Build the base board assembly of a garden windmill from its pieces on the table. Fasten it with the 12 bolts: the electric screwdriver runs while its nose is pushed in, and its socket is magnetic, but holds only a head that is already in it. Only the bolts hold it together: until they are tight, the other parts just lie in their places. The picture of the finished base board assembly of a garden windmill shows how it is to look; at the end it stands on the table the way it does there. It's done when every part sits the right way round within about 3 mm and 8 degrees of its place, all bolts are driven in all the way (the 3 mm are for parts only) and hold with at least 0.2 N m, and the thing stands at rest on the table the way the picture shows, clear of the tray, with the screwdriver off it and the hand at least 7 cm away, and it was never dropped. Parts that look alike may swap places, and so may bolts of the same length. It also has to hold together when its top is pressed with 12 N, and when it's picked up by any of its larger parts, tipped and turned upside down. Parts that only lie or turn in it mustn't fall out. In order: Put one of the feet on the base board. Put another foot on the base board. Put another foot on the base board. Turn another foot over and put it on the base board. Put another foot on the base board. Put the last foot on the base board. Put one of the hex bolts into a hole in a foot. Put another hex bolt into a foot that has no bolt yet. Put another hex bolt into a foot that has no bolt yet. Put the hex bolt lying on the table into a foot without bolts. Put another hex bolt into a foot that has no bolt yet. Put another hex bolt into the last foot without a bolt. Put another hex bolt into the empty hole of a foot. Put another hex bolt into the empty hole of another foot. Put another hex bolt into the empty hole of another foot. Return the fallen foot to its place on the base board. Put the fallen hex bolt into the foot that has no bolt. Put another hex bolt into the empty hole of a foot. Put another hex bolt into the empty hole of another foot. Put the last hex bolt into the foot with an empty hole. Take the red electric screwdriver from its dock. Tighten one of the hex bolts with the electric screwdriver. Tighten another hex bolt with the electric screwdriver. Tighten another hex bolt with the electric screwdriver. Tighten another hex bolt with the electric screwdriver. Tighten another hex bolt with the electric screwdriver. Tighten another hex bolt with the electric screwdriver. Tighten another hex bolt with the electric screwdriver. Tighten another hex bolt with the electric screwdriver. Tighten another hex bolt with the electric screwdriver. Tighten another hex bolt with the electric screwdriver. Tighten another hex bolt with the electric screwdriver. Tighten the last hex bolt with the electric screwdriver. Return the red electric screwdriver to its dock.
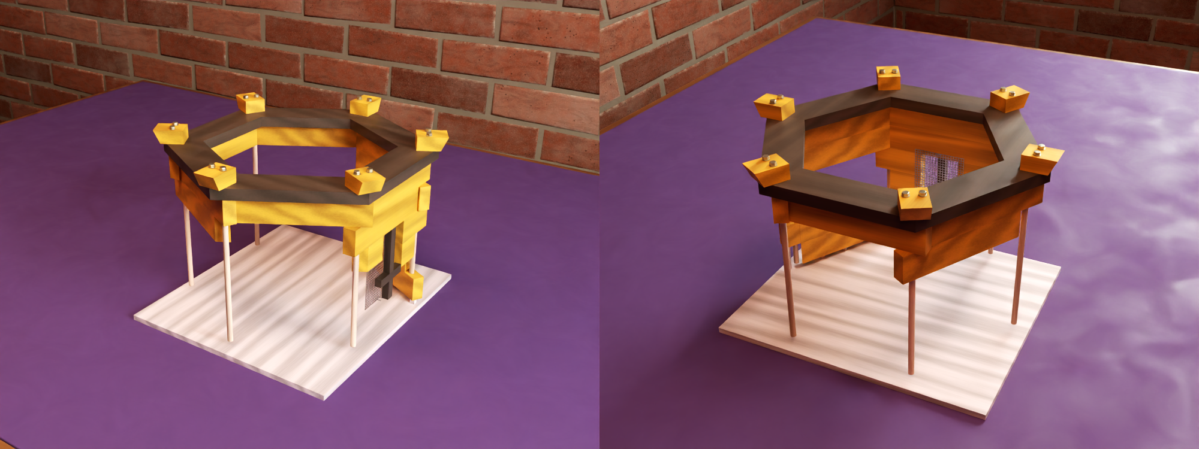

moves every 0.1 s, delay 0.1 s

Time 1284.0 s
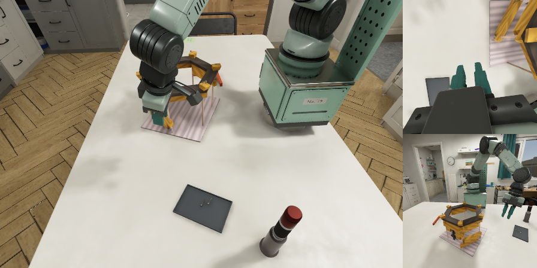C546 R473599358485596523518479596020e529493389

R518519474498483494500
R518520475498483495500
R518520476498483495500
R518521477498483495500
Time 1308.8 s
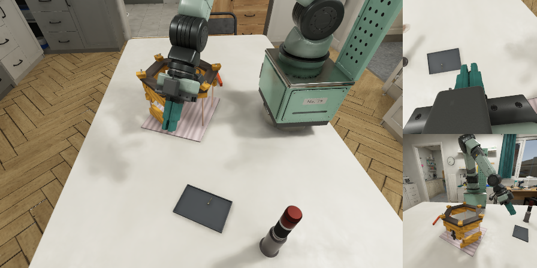C546 R478594349474580446409497541006e523488425

R470477539490501512500
R473479541490503511500e510497537
R478481543491503510500
R482482547492503510500
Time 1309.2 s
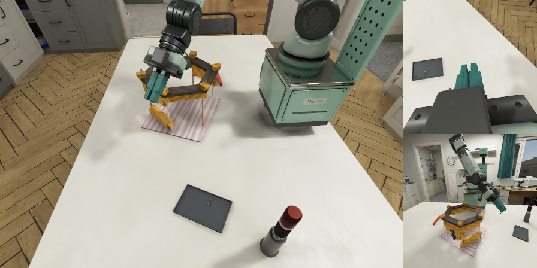C546 R464582369457563435412486545006e528486448

R487484550493504510500
R493486550493505509500
R499488550493505507500
R504489551494505506500
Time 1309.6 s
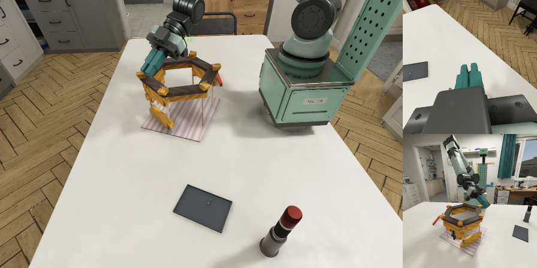C546 R461576388446551433417480551006e534485459

R510490550494505506500
R515490550494505506500
R519491549494505505500
R521493547493506504500
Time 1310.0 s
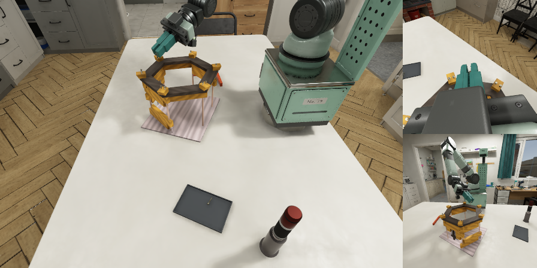C546 R468571413436538433424478561006e549483473

R524495546493506504500
R526496545493506503500
R528498544492507502500
R528499542491507502500
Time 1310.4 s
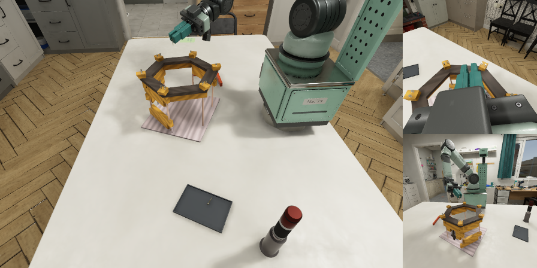C546 R478569431429529436430481569006e558482479

R527505543490508501500e528512526
R525511543488508499500
R519519538487508498500
R513526532487507497500
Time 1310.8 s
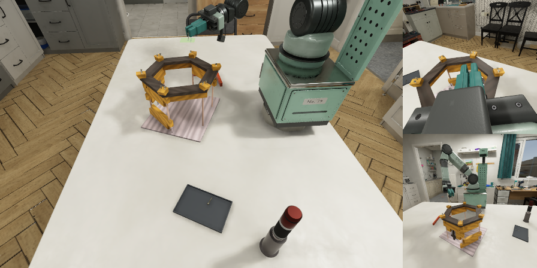C546 R490573450421518442440493580006e570487490

R507528521491505497500
R503528512495503498500
R501522505
R501515501
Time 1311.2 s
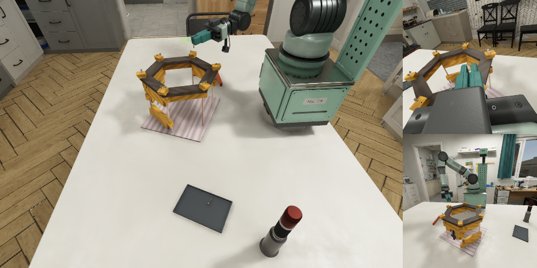C546 R493584458418514445445504583006e572501502

R500508500
hold
hold
hold
hold
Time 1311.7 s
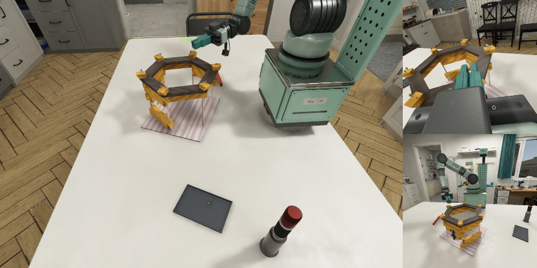C546 R493587458418514445445504583006e572505504

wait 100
R500501500
R500502499
R500502499
hold
R499502500
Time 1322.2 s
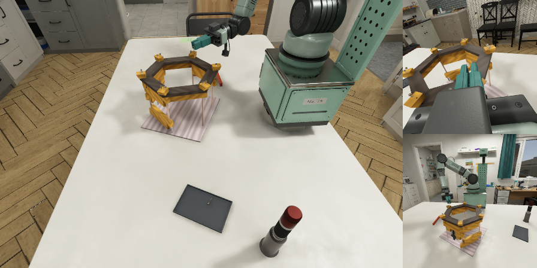C546 R493588457418514445445504583006e571505505

hold
R500501500
R500501500
R500502500
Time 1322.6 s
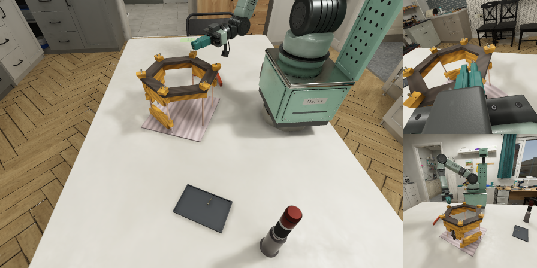C546 R492588457418514445445504583006e571506505

hold
R500501500
hold
R500501500
hold
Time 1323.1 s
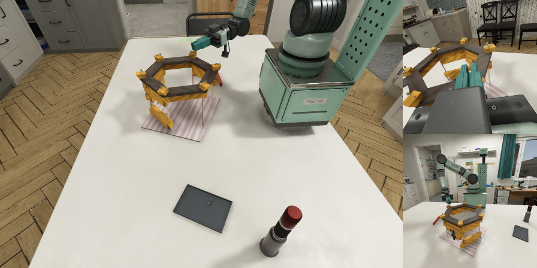C546 R492589457418514445445504583006e571507505

R500500500
hold
hold
hold
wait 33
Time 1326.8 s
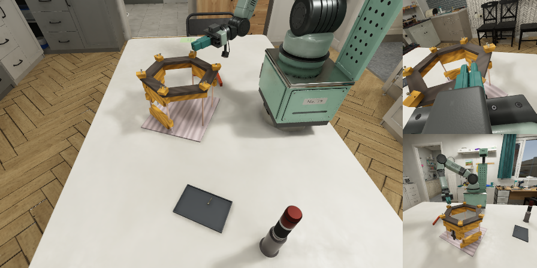C546 R492589457418514445445504583006e571507505

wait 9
R500501500
hold
R501501500
R501501501
R500502501
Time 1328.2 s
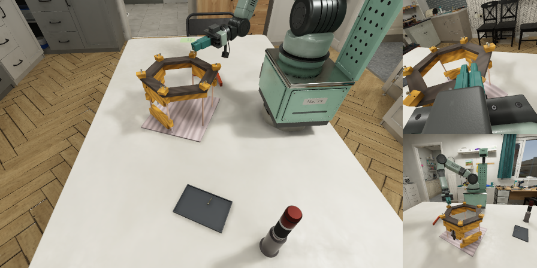C546 R493590457418514445445504583006e571507505

R500503500
R500504500
R500505500
R500505500
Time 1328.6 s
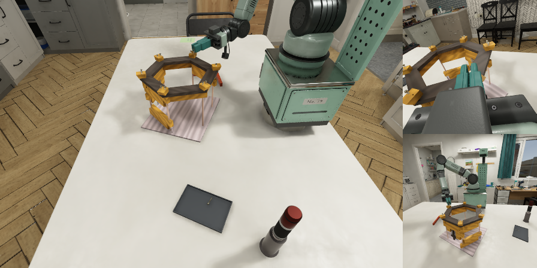C546 R493591458418514445445504583006e571508506

hold
hold
hold
hold
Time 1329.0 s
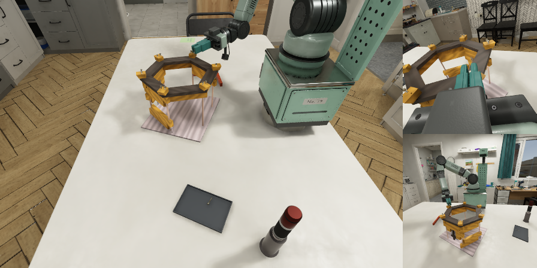C546 R493592458418514445445504583006e570509507

hold
hold
hold
hold
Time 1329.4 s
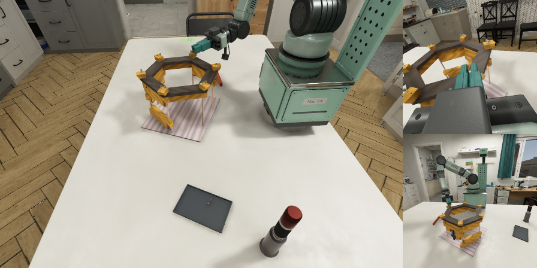C546 R493592458418514445445504583006e570509507

hold
R500500500500500500515
R500500500500500500504
hold
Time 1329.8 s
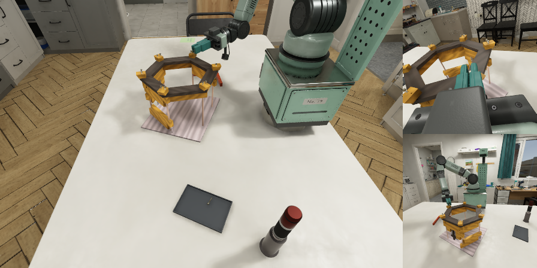C546 R493592458418514445445504583006e570509507

hold
hold
hold
hold
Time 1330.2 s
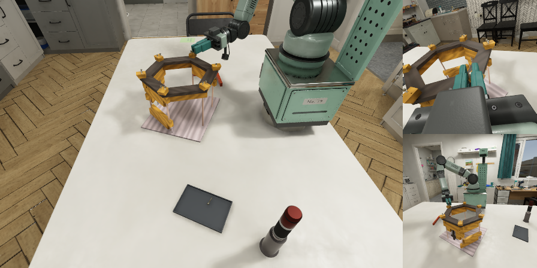C546 R493592458418514445445504583010e570509507

hold
hold
hold
hold
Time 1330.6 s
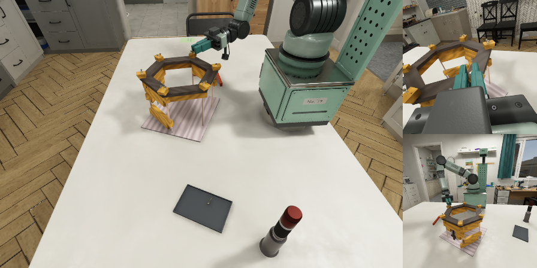C546 R493592458418514445445504583010e570509507

hold
hold
hold
hold
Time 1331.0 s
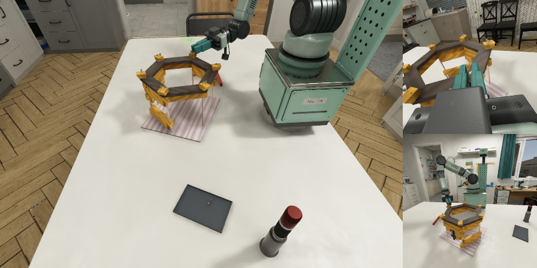C546 R493592458418514445445504583010e570509507

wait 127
R500499500
R503496502
R508490504
R510479503500499499500
R508470498501498497500
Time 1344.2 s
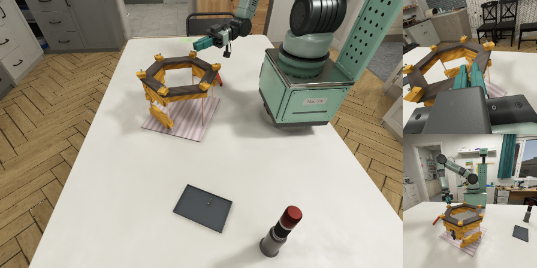C546 R495589459418514445445504583010e572507506

R500469485503496494500
R491473469505494491500
R481482460505494490500
R473491457505494490510
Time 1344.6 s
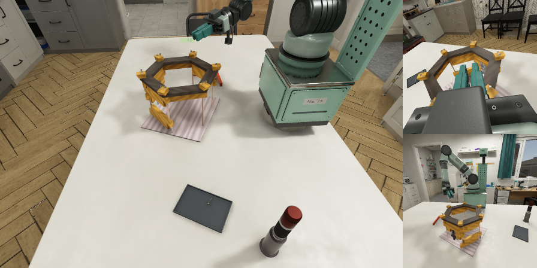C546 R493576450424526441440506580010e572488491

R470498457504494491500
R471502460504495493500
R471504460505496493500e474499484
R473505459505496493500
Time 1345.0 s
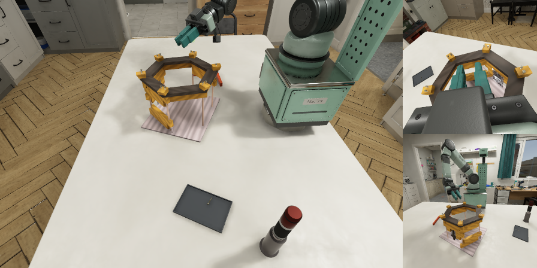C546 R480576431433539437434509575020e559482479

R475505456504496494500
R477505457504497494500
R479506455505497494500
R482506453505496494500
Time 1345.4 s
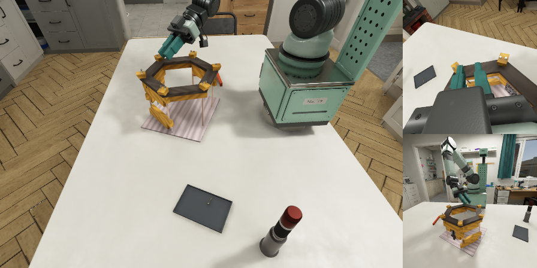C546 R469578412441550436431511572020e547483471

R487507451506496493500
R491508452506497494500
R496510451506496494500
R501512451506496493500
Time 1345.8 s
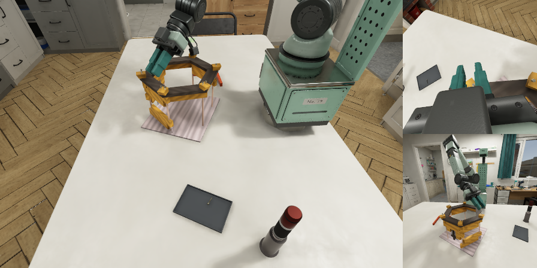C546 R463582390451560437428512568020e536484460

R506513451507496493500
R511513453507496493500
R517514455508496493500
R521517457509496493500
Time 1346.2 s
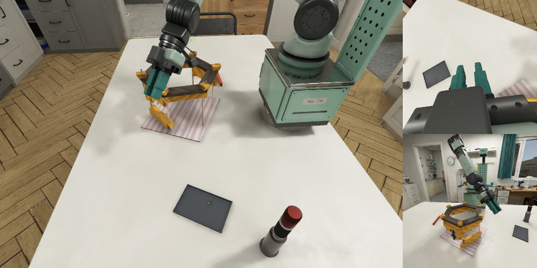C546 R467588369462572441425514565020e527487447

R526519460509496493500
R531520463510495493500
R533522466511495493500
R535526468512495492500
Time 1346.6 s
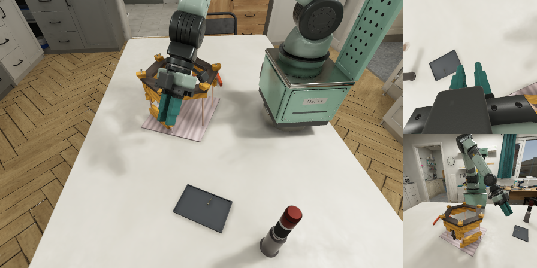C546 R481598349476585452422513561020e522488425

R535526471513496492500e491514466
R535527471514495492500
R530529473514495493500
R528533472515495493500
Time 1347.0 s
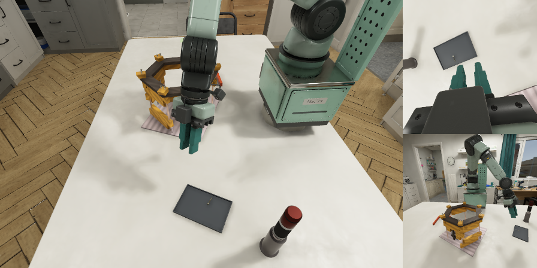C546 R495610336490595470419510558020e517496409

R521536473516495494500
R517539473516495495500
R513539476515496496500
R509538480514496496500
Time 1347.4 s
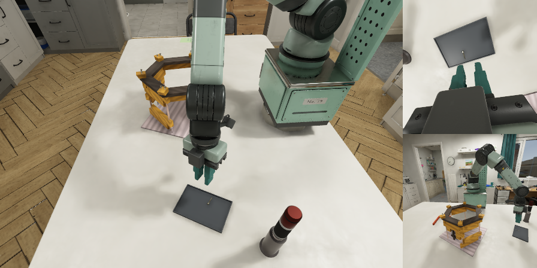C546 R503625326499599490416505554020e514509394

R505533487510497497500
R503529493506498499500
R501521497503499500500e499520490
R501514498
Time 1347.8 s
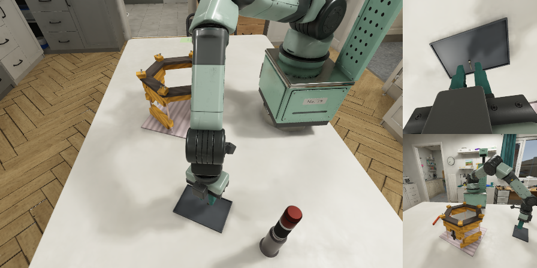C546 R505639321503600504414501551020e514526380

R500507499
hold
hold
hold
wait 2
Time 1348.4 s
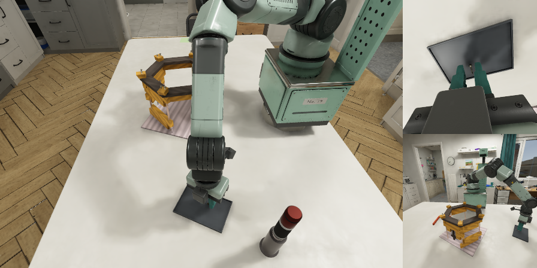C546 R505641321503600504414501551020e514529379

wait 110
R500501500500500500490
R499504500
R499507500
R499508499
R499507498
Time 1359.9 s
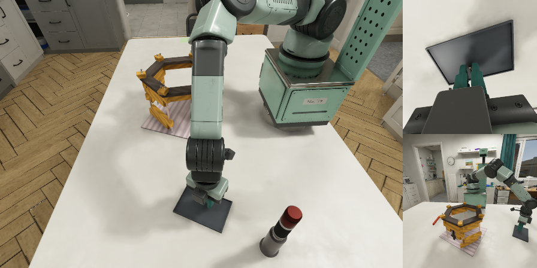C546 R505643321503600504414501551010e513531379

R499506499
R500506500500499500500
hold
hold
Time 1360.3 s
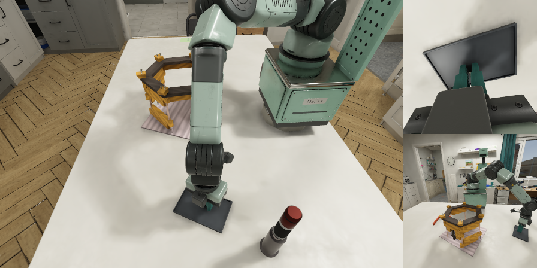C546 R504646320503600504414501550010e513533378

R500500500500500500490
hold
hold
hold
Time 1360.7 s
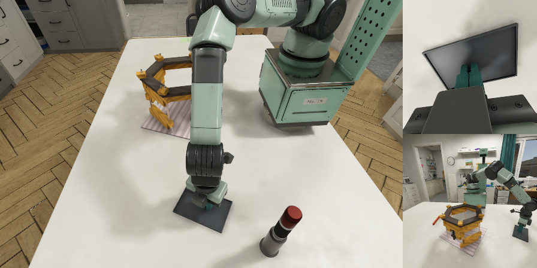C546 R504646320503600504413501550006e513533378

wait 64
R500496500
R500490500
R500480502
R500470504499499499500
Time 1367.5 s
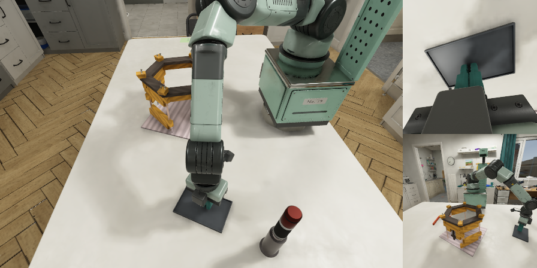C546 R504642321503600504413501550006e514529379

R499462508496497496500
R498458514494495494500e488474538
R497456521492493493500
R496459525490492492500
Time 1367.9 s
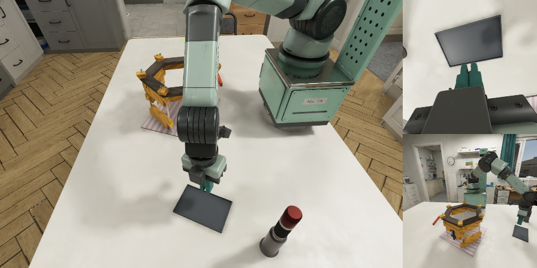C546 R504626325509600497411509545006e511520388

R495460529488492492500
R495463531487493493500
R494465533486494495500
R493468534486494496500
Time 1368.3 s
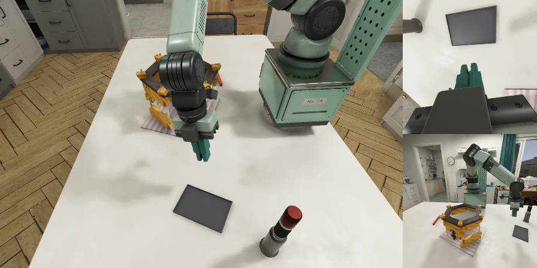C546 R502609338519596480408525531006e507511413

R493470536485495497500e501500570
R493471537484496498500
R493472538483497499500
R493474540484497500500
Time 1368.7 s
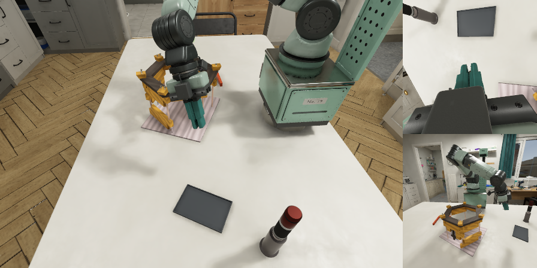C546 R499595354524589460407533518006e509509443

R496477542484498501500
R498478543484499502500
R501480543484501503500e532522566
R503483545485501504500
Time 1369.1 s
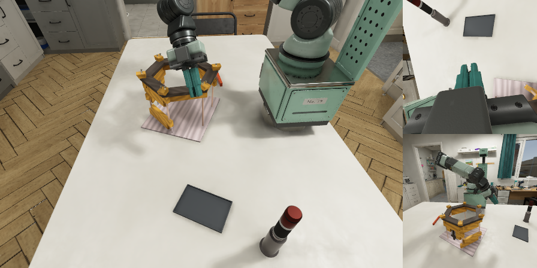C546 R497585372522577440406533508006e518514473

R506485547485502505500
R508488546485503505500
R510489545486503506500
R511490546486504507500e559541545
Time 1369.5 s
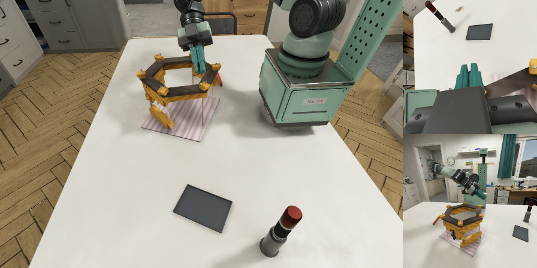C546 R500579393513563423404526505006e538526499

R512492545486505507500
R514493544486506507500
R514495541486507508500
R513497537487507509500
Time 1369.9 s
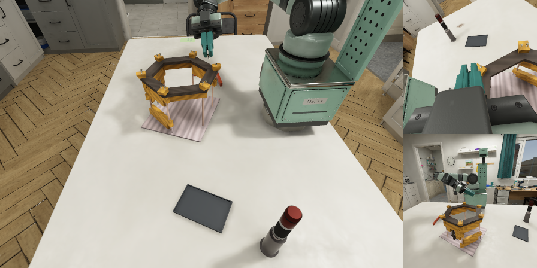C546 R507575415497544410402514510006e573549518

R512501535487508509500
R511505531488508508500
R509509527488508508500
R506513522489508508500
